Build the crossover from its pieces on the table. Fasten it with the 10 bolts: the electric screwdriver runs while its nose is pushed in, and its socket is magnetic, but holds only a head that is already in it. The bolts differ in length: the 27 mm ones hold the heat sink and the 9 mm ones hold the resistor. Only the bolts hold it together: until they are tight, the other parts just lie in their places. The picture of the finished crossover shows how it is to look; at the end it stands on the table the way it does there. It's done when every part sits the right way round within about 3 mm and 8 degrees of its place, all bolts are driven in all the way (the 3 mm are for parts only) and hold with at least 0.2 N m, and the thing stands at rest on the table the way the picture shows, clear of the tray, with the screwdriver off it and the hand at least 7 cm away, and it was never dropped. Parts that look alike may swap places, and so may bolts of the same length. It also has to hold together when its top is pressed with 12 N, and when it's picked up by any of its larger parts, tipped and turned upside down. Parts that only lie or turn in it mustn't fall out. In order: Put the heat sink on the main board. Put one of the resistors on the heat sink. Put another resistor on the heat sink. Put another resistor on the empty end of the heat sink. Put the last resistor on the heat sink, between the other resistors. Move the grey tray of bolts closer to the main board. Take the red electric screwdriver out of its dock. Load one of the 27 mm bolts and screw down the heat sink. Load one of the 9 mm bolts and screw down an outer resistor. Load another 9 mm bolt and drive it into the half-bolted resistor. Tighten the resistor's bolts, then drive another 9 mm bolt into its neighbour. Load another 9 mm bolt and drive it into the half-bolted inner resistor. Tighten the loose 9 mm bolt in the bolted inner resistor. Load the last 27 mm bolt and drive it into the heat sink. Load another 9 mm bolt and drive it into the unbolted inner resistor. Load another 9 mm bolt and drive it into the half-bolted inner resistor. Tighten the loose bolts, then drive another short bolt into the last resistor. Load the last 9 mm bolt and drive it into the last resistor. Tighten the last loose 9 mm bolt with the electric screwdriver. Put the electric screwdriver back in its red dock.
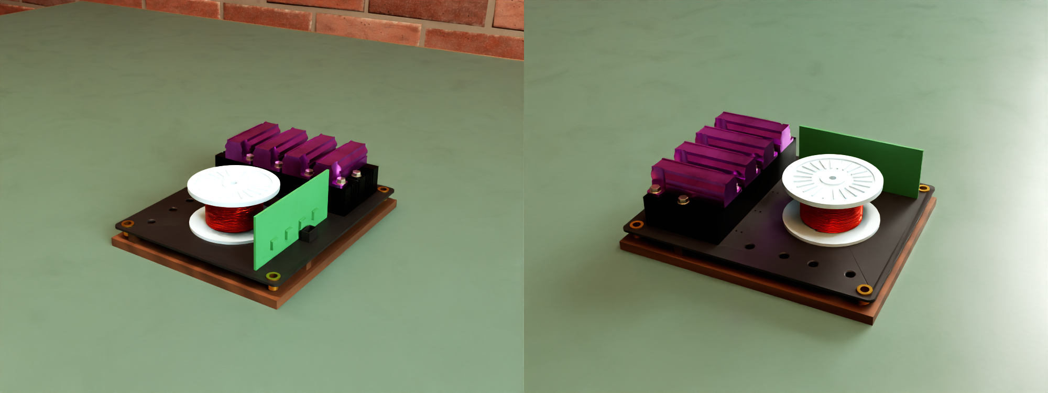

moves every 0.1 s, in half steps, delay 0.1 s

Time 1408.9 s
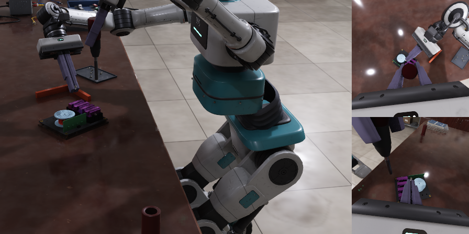C525 R433664649541566437416500446002e456642747 L441627655462592498501502600037e506575591

R561534572475484484500 L510498544500536500500
R557540566480486487500 L512500545500534500500
R547542556485490490500 L510504544502534501500
R535536544490494492500 L509508542502534501500
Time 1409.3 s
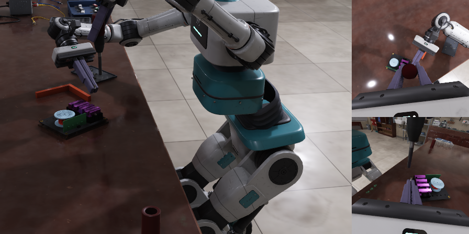C525 R444671663552553433421499439002e461653760 L443627664462592508524502597037e505576592

R524524531496496495500 L509516537502534501500
R513512518 L507522533501530503500
R505506507500498500500 L504528518501518503500
L503528506502508501500e498508492
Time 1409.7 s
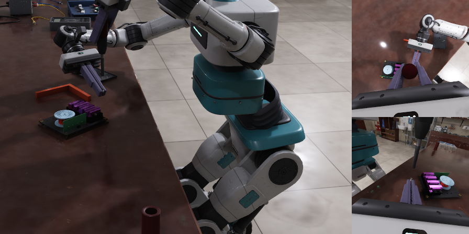C525 R448675669555549432423499437002e466659767 L444633671464592517547502588037e501581591

L500520500
L499510497
hold
hold
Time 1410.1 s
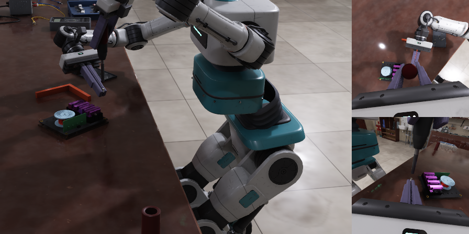C525 R448676669555549432423499437002e466659767 L444636671464591518548502588037e501582590

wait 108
L500502500
L503508499
L503514499
L501520498
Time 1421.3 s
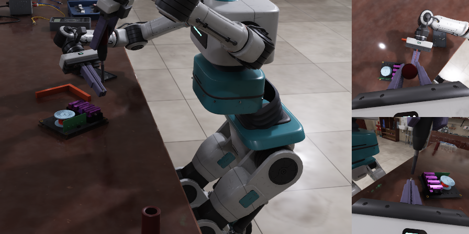C525 R448676669555549432423499437002e466659767 L445637671464591518548502588037e501583590

L501522498
L501516498
L501508498
L498502499
